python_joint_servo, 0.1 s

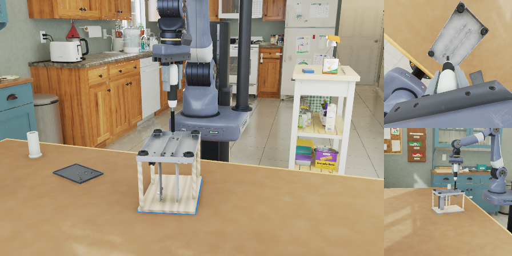R joints -5 18 88 -1 74 -61, 457 30 314, -1 -1 -100, 91 -42 0, 35. Torso joints 512. Base. Camera 1422 394 484, -92 -29 -28, -30 95 0
arm.servo_j([-0.080, 0.319, 1.542, -0.011, 1.285, -1.057])
arm.gripper.move(0.035)
torso.move(0.512)
base.move(0.000, 0.000, 0.000)

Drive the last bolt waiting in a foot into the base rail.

arm.servo_j([-0.079, 0.319, 1.544, -0.011, 1.283, -1.058])
arm.gripper.move(0.001)
